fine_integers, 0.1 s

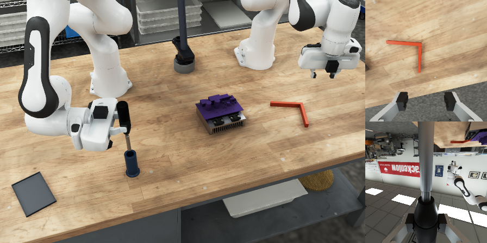R 549 -368 229, 34 94 0, -94 34 0, 33. L 481 380 199, 0 0 -100, 31 95 0, 56. Camera 1307 -427 917, -70 22 -68, 30 95 0
54924,-36763,22876,-9503,13523,9551,3340,48090,37991,19940,4926,31012,-63,5644

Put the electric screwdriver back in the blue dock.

54924,-36767,22878,-9506,13519,9551,43,48055,38202,19240,4925,30999,72,5644
